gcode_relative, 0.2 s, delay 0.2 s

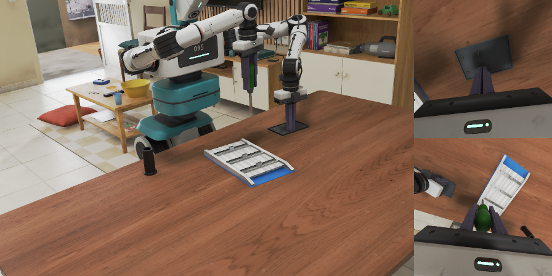R 420 10 257, 1 0 -100, 21 -98 0, 35. L 412 243 15, 1 0 -100, 27 96 0, 2. Base. Camera 1553 -1097 722, -73 57 -39, 64 77 -7

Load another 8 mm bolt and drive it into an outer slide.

T1 G91 G1 X0.0 Y0.0 Z0.0 A0.0 B0.0 C0.0 S0.0
T2 G91 G1 X0.0 Y0.0 Z0.0 A0.0 B0.0 C0.0 S4.9
